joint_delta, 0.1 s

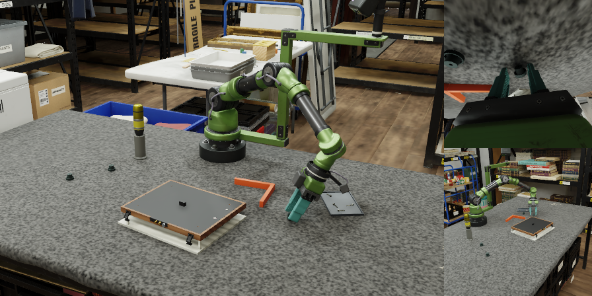R joints -63 59 -9 63 -41 85 99, 344 391 22, 23 -38 -90, 87 50 1, 40. Camera 1615 794 731, -84 -41 -36, -44 90 1

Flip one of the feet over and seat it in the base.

R536471549537499451502500
